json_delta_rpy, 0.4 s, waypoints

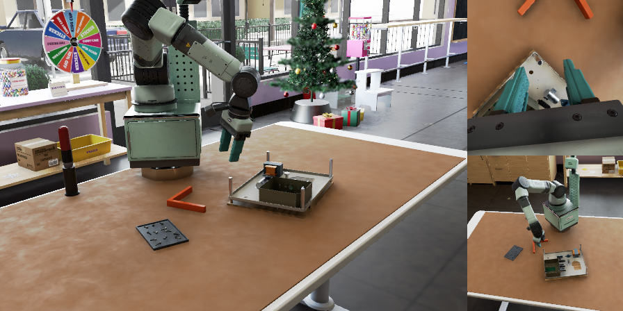R 338 219 172, -19 -23 -95, -85 -45 28, 50. Camera 1654 178 572, -95 4 -30, 5 100 -2

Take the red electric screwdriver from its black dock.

{"arm": {"position": {"x": -30.0, "y": -140.5, "z": 23.6}, "rotation": {"roll": -12.8, "pitch": -0.3, "yaw": -17.7}}}
